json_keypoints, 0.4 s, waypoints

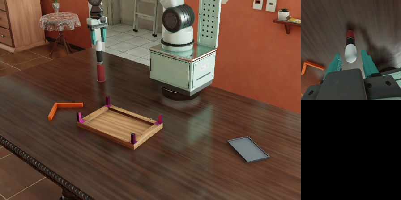R 164 -418 230, 0 0 -100, -98 17 0, 50. Camera 1365 983 815, -67 -58 -46, -65 76 0
{"arm": {"points": [164.4, -418.2, 350.0, 198.5, -424.2, 229.8, 129.4, -411.9, 230.1]}}

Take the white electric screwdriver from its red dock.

{"arm": {"points": [165.2, -418.0, 302.3, 199.3, -424.3, 182.1, 130.3, -412.0, 182.4]}}
